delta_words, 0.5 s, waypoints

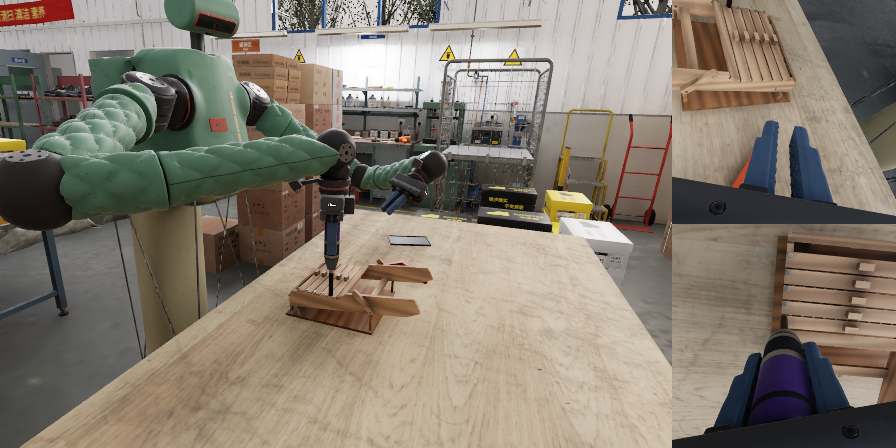R -1 300 813, 0 100 0, 6 0 100, 34. L 160 292 1116, -69 57 -45, -65 -20 73, 12. Camera 1248, 1 29 96, 100 -3 0

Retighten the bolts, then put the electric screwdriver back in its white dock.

R left 12 up 4 near 6 tipaway 2 tipright 4 close 10 L right 0 tipaway 0
